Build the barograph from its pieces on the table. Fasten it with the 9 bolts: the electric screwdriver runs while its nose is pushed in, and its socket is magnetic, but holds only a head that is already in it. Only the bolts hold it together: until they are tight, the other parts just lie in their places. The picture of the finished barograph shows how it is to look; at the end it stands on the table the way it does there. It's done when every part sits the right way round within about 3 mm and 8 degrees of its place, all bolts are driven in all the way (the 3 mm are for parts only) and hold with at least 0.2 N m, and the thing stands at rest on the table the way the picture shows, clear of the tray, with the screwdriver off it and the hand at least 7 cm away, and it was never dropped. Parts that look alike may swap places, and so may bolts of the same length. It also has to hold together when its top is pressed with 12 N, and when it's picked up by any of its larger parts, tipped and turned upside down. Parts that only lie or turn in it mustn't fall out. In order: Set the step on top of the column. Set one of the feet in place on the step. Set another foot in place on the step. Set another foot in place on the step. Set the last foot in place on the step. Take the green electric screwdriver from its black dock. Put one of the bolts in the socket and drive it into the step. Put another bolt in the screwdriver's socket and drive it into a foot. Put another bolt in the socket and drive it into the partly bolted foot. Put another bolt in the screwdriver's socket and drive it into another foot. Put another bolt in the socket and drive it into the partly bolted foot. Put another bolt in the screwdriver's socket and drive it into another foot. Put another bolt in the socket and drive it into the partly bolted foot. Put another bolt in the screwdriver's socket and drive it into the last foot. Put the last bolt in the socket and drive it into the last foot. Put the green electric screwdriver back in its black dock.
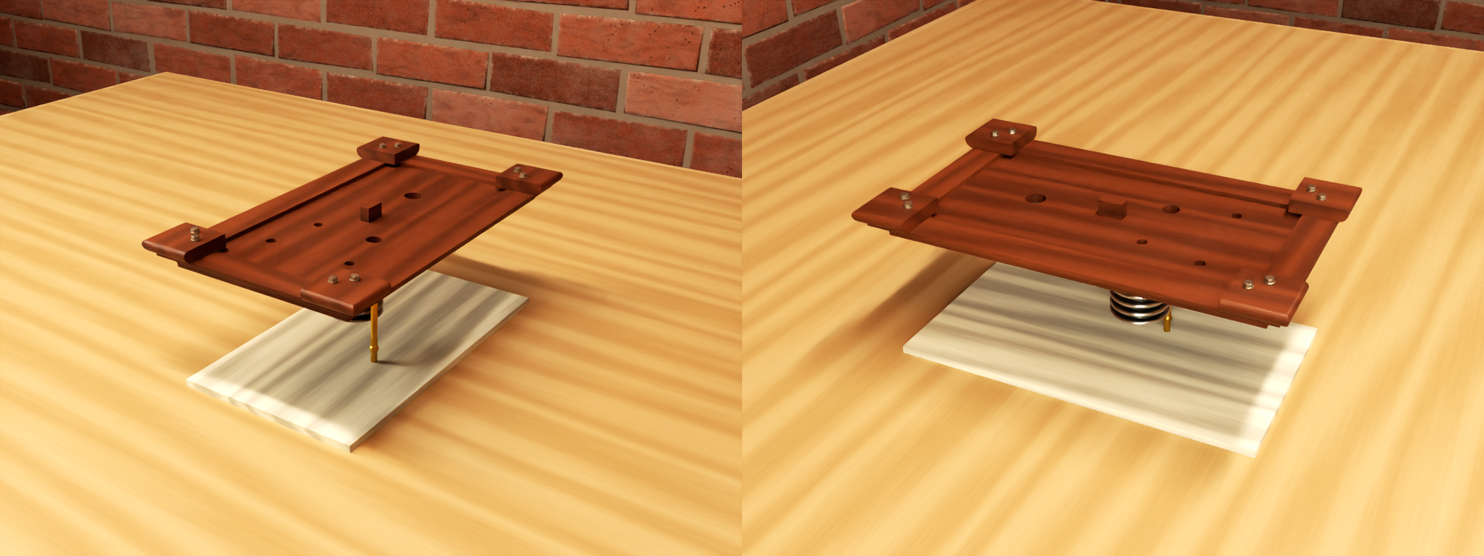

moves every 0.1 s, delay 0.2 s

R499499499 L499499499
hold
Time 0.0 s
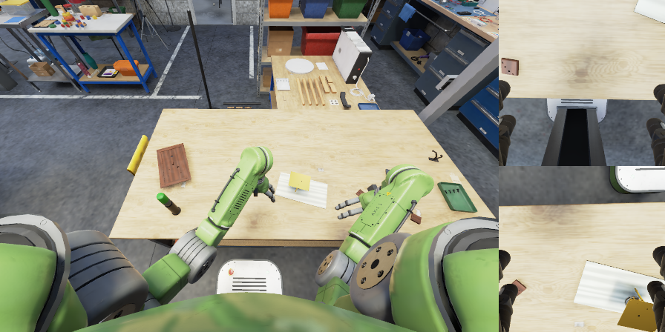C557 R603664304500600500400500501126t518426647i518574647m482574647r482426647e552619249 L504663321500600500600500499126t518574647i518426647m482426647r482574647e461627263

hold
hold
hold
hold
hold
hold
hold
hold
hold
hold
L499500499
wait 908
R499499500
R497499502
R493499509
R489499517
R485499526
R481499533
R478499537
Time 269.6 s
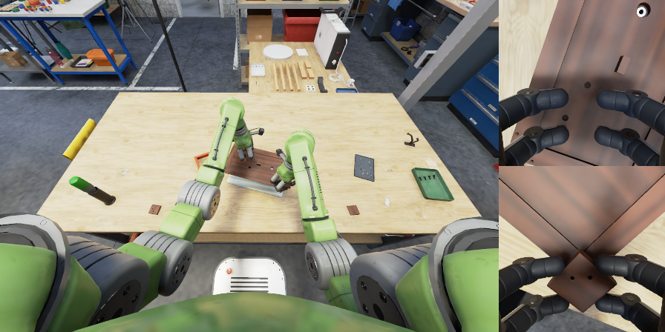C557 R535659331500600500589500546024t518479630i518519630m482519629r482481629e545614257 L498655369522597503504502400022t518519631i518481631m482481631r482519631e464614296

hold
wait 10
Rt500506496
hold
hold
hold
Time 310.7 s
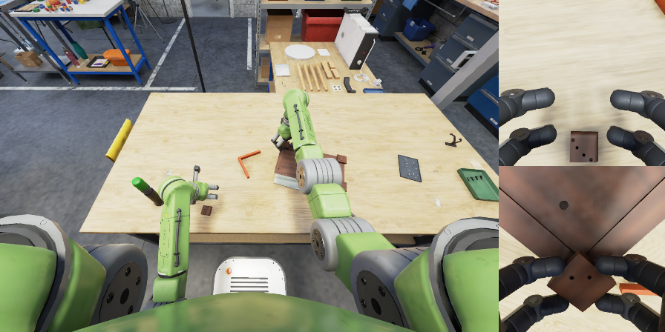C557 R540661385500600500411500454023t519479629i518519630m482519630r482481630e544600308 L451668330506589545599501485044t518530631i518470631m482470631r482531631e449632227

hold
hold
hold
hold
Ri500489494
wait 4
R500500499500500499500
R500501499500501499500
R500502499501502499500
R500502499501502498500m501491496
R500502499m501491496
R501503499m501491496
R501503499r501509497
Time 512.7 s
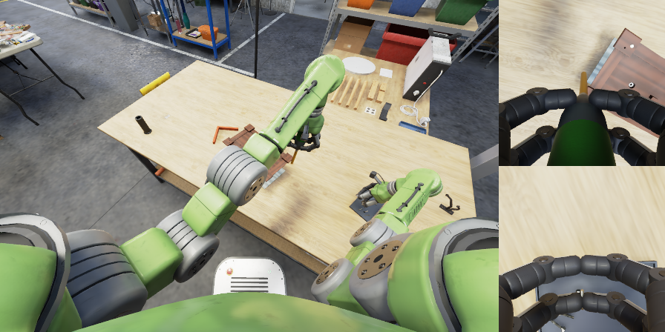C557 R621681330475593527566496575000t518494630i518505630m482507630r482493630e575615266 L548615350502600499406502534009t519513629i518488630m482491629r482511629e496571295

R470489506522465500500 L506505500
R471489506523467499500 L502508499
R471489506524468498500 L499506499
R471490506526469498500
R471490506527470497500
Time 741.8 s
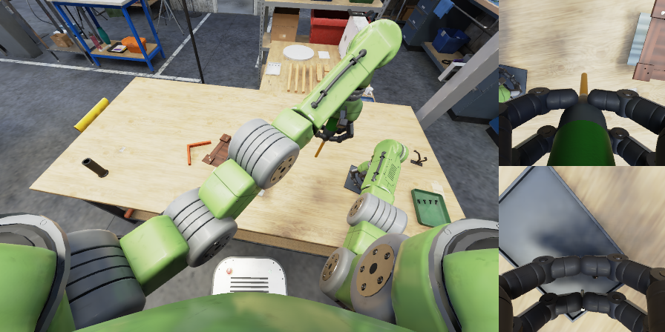C557 R627682344511599503533500406000t518494629i518506629m482507630r482493630e575606281 L560602346503600498406504535006t519511629i518489630m482492629r482511629e504560296

Li499523482m499517488r499475476
Li499523482m499517488r499475476
R499498499500499500500 L496500500500499500500i499523482m499517488r499475476
R497498499500497501500 L493503504500496500500i499523482m499517488e499507505
R494497500500490502500 L485510513500490500500i499523482m499517488
R491496501500483504500 L477517522500485500500t499490493i499523482m499517488
R487494502501475506500 L472520527501483500500i499523482m499517488
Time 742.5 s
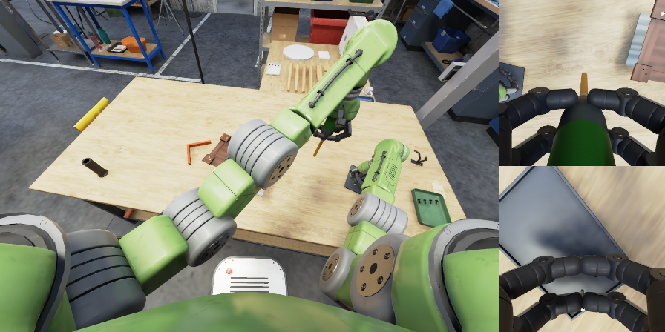C557 R626680345508600504543501410000t518494629i518506629m482507630r482493630e575606281 L556605350503600498403504525006t520511629i518489630m482492629r482511629e502561298

R483494501502468507500 L472522526501483500500i499523482m499517488
R482493501503464507500 L480520518500487499500i499523482m499518488
R481493501505462508500 L488518508500492500500i499523482m499518488
R481493502507461508500 L495512502501496500500i499523482m499518488e499514503
R481493502508461507500e504500502 L498506499i499523482m499518488
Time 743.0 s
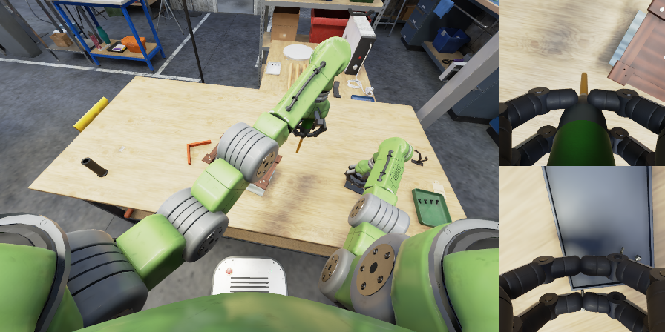C557 R616677346490599510588513455000t518494629i518506629m482507630r482493630e575605279 L546616361503600499400503501007t519511629i518489630m482492629r482511629e497569303

R481493502510462507500 L499502498i499523482m499518488
R481492503511462507500 Li499523481m499517487r499475475
R480495502513463506500 Li499523482m499518488
R480493503515463505500 Li499523482m499518488
R480493502516463505500 Li499523482m499518488r499475476
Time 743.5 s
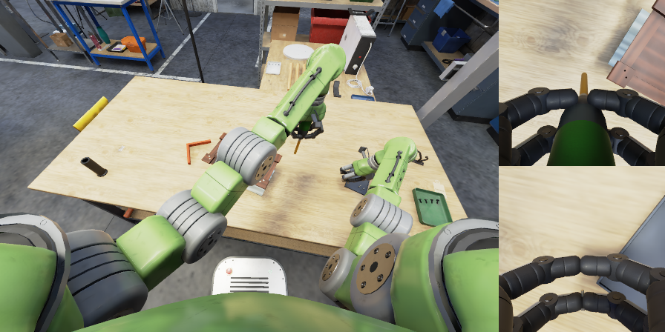C557 R607673348471595515594525521000t518494629i518506629m482507630r482493630e576605279 L546617361504600500400504501007t519511629i518489630m482492629r482510629e497571303

R481493502517464505500 Li499523482m499518488r499475476
R481494502519465505500 Lm499518488r499475476
R481494503520466504500 Lm499518488r499475476
R481494502522467504500 Lm499518488r499475476
R481493502523468504500 Lm499518488r499475476
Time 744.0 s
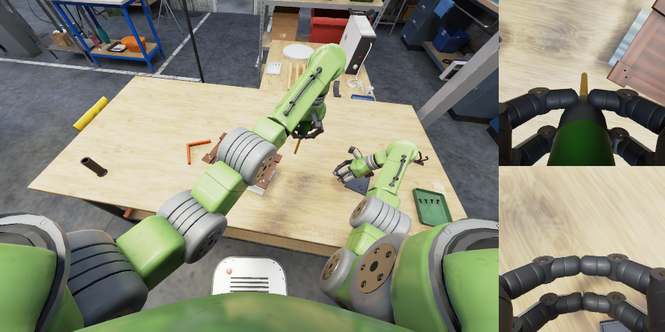C557 R595670351450584520550510586000t518494629i518506629m482507630r482493630e577607279 L546617361504600500400504501007t519511629i518489630m482492629r482510629e497571303

R480493502524469503500 Lm499518488r499475476
R480493502526469502500 Lm499518488r499475476
R480494502527470502500 Lm499518488r499475476
R480494502528472503500 Lm499518488r499475476
R480493503530473503500 Li499523481m499518488r499475476
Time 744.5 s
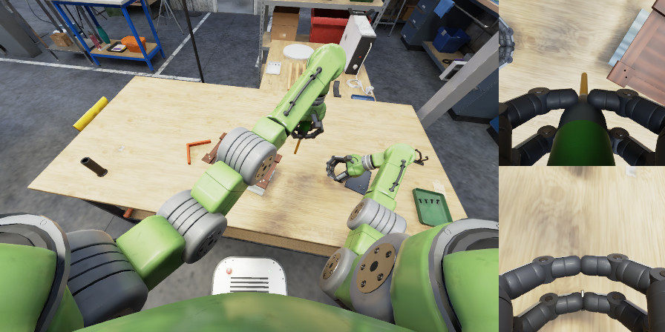C557 R584667353434571523495465593000t518494629i518506629m482507630r482493630e576611279 L546617361504600500400504501007t519511629i518489630m482492629r482510629e497571303

R480493503531474502500 Li499523481m499518488r499475476
R480493502532476501500 Li499523481m499518488r499475476
R479494501532477501500 Li499523481m499518488r499475476
R479494502533478501500 Li499523481m499518488r499475476
R480494503535479501500 Li499523481m499518488r499475476
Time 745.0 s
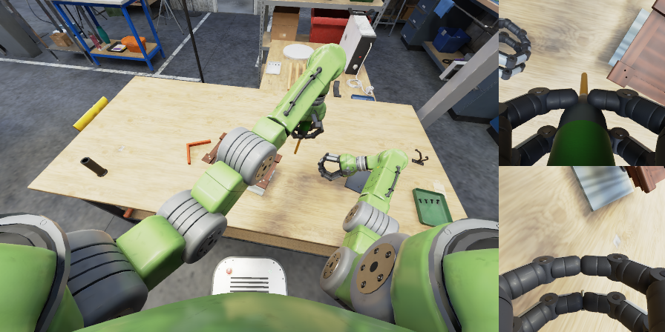C557 R573663355420554526461420546000t518494629i518506629m482507630r482493630e575616278 L546617361504600500400504501007t519511629i518489630m482492629r482510629e497571303

R480495502535481501500 Li499523481m499518488r499475476
R480494502536483501500 Li499523481m499518488r499475476
R480493502537485501500 Li499523481m499518488r499475476
R479494502538486501500 Li499523481m499518488r499475476
R479494502538487500500 Li499523481m499518488r499475476
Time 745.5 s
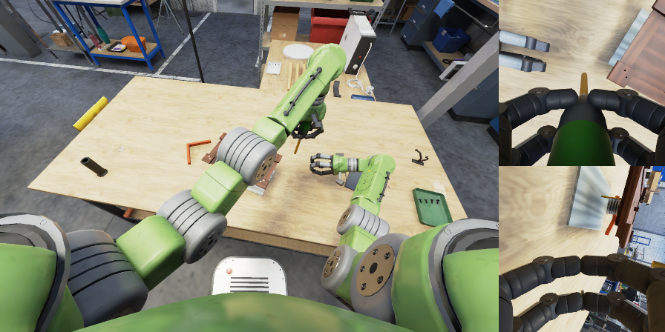C557 R561659357410534527459413472000t518494629i518506629m482507630r482493630e573622278 L546617361504600500400504501007t519511629i518489630m482492629r482510629e497571303

R480494503538489500500 Li499523481m499518488r499475476
R480495503539491500500 Li499523481m499518488r499475476
R480495502539492500500 Li499523481m499518488r499475476
R481495502538494501500 Li499523481m499518488r499475476
R481494502537496501500 Li499523481m499518488r499475476
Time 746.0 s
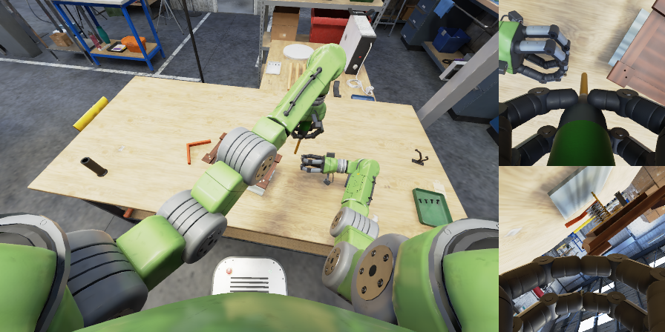C557 R552656359405516527469452418000t518494629i518506629m482507630r482493630e570627279 L546617361504600500400504501007t519511629i518489630m482492629r482510629e497571303

R484495501531498500500e497501504 Li499523481m499518488r499475476
R488496501523499500500 Li499523481m499518488r499475476
R492497500514499500500 Li499523481m499518488r499475476
R496498499507500500500 Li499523481m499518488r499475476
Li499523481m499518488r499475476
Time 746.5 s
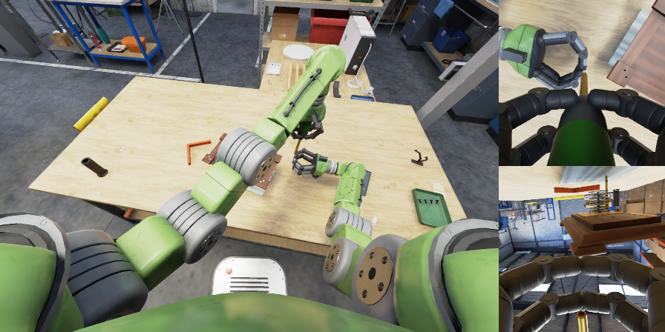C557 R544655360404501526474498404000t518494629i518506629m482507630r482494630e568629280 L546618361504600500400504501007t519511629i518489630m482492629r482510629e497572303

Li499523481m499518488r499475476
Li499523481m499518488r499475476
Li499523481m499518488r499475476
Li499523481m499518488r499475476
Li499523481m499518488r499475476
Li499523481m499518488r499475476
Li499523481m499518488r499475476
Li499523481m499518488r499475476
Li499523481m499518488r499475476
Li499523481m499518488
Li499523481m499518488
Li499523481m499518488
Li499523481m499518488
Li499523481m499518488
Li499523481m499518488
Li499523481m499518488
Li499523481m499518488
Li499523481m499518488
Li499523481m499518488
L498498498500502500500i499523481m499518488
L498499498500505500500m499518488
L498500498500511500500m499518488
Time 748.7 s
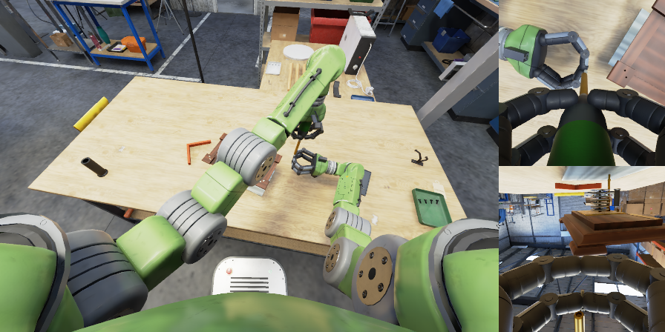C557 R544655360404500527473500404000t518494629i518506629m482507630r482494630e568629280 L546618361504600499400504501007t519511629i518489630m482492629r482510629e497572303

L498501497500518500500m499518488
L497500496500520500500m499518488
L497500496500517500500m499518488
L498500498501511499500m499518488
L499500499500505500500m499518488
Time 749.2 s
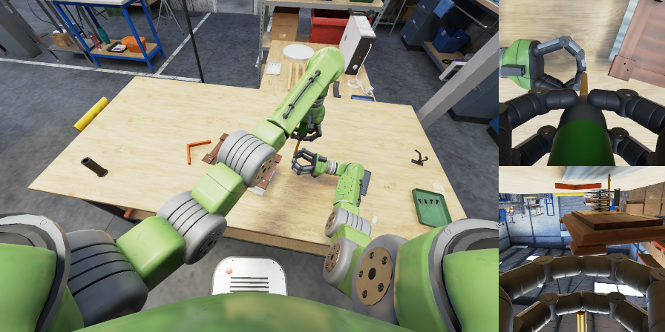C557 R544655360404500527473500404000t518494629i518506629m482507630r482494630e568629280 L546619360503600498405504531007t519511629i518489630m482492629r482510629e497574302

L498500499m499518488
Lm499518488
Li499523480m499518488
L498498497i499523480m499518488
Li499523480m499518488
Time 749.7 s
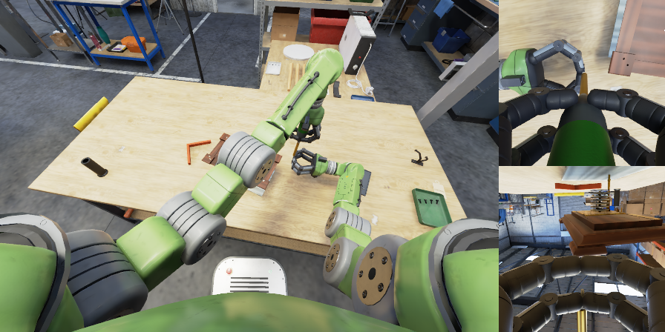C557 R544655360404500527473500404000t518494629i518506629m482507630r482493630e568629280 L546620360503600498406504535007t519511629i518489630m482492629r482510629e497575303

L499499497i499523480m499518488
L500499498i499523480m499518488
Li499523480m499518488
L500497499i499523480
Li499523480
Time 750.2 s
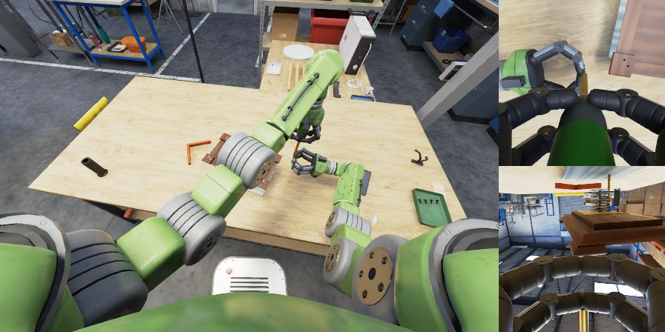C557 R544655360404500527473500404000t518494629i518506629m482507630r482493630e568629280 L546620360503600498406503535007t519512629i518489630m482492629r482510629e497575303

L498498499501500499500i499523480m499517488
R498499498 L497498500i499523480m499517488
Li499523480
L497498499i499523480m499518488
L497498498i499523480m499518488
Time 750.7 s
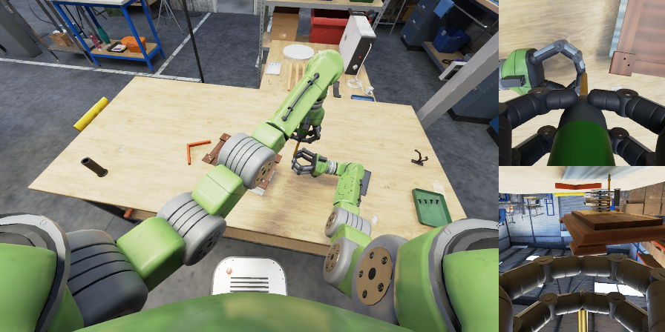C557 R544655360404500527473500404000t518494629i518506629m482507630r482493630e568629280 L546620360503600498406504535007t519511629i518489630m482492629r482510629e497575303

L498498497i499523480m499518488
Li499523480m499518488
L499498498
L500499498
L500499499
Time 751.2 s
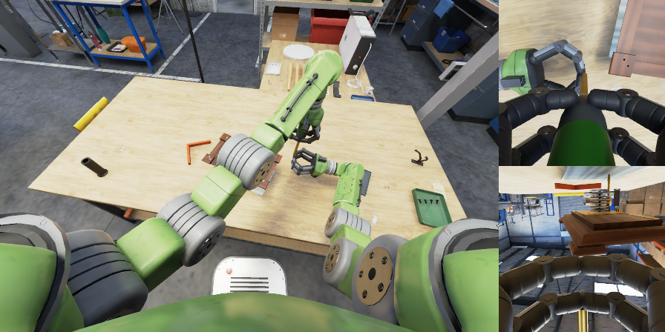C557 R544655360404500527473500404000t518494629i518506629m482507630r482493630e568629280 L546620360504600499406504535007t519511629i518489630m482492629r482510629e496576302

L499499499
L498500499
hold
hold
hold
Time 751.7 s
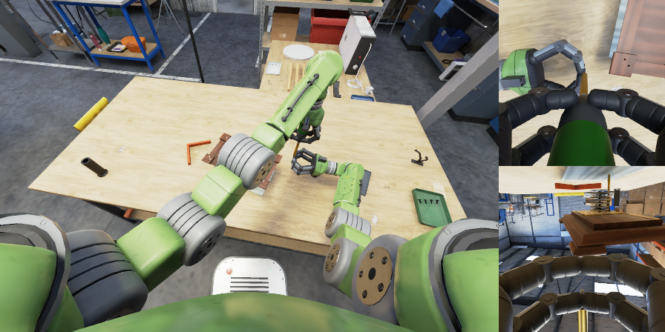C557 R544655360404500527473500404000t518494629i518506629m482507630r482493630e568629280 L546621360503600498406504535007t519512629i518489630m482492629r482510629e496576302

hold
hold
hold
hold
hold
hold
hold
hold
hold
hold
hold
hold
hold
hold
hold
hold
hold
hold
hold
hold
hold
Lt499490493
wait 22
Lm499518488
Lm499518488
Lm499518488
Lm499518488
Lm499518488
Lm499518488
Lm499518488
Lm499518488
Lm499518488
Lm499518488
Lm499518488
Rt500500499i500499499m500498498r500503498 Lm499518488
Rt500495501i500505501m500504500r500497500 Lm499518488
Rt500492501i500508501m500507500r500493500 Lm499518488
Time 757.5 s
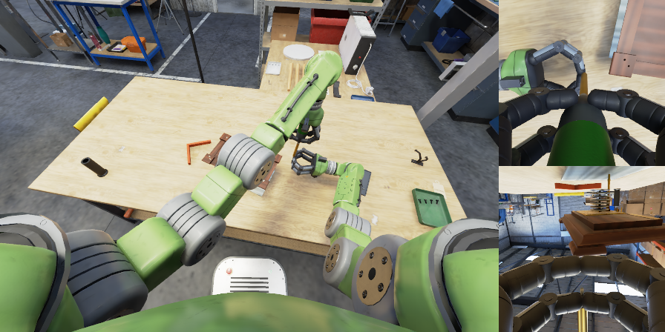C557 R544655360404500527473500404000t518493629i518506629m482507630r482493630e568629280 L546621360503600498406504535007t519512629i518489630m482492629r482510629e496576302

Ri500508501m500508501r500492501 Lm499518488
Rm500505501r500495501 Lm499518488
Lm499518488
Lm499518488r499476477
R500499499 Lm499518488
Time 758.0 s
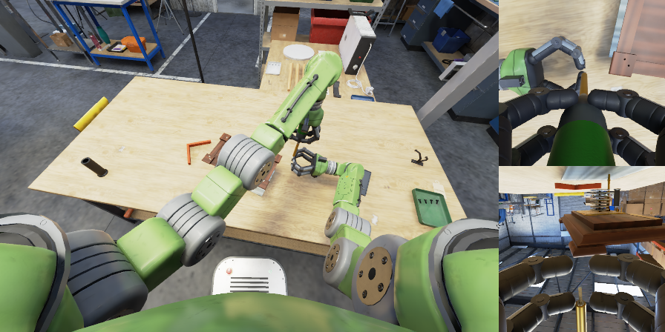C557 R544655360404500527473500404013t518485630i518514630m482514630r482486631e568629280 L546621360504600499406504535007t519512629i518489630m482492629r482510629e496576302

R502499498 Lm499518488
R506499497 L499497498m499518488r499476477
R513499495 L499493498m499518488r499476477
R518499494499500500500 L497489499m499518488r499476477
R517499495494500499500 L493489501m499518488r499476477
R512501496488500498500 L487491503500498500500m499518488r499476477
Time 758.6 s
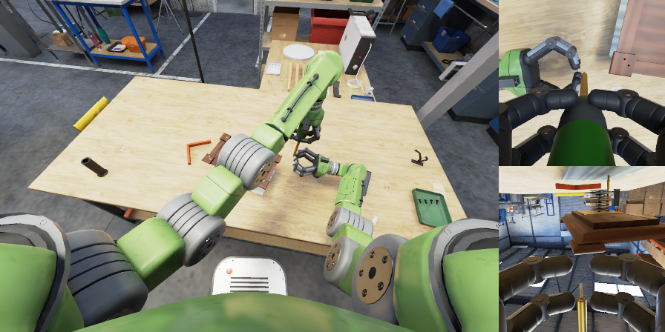C557 R550655359404500527473499404013t518485630i518515630m482514630r482486631e571628280 L546618360504600499406504535007t519512630i518489630m482492629r482510629e496575302

R507503498479501496500 L476494507500496500500m499518488r499476477
R505505499471502495500 L466496512500495500500m499518488r499476477
R505506500466505494500 L456498516499494500500m499518488r499476477
R506507500464507493500 L450498518499492500500m499518488r499476477e476506510
R508507500463509493500 L448498519500492501500m499518488r499476477
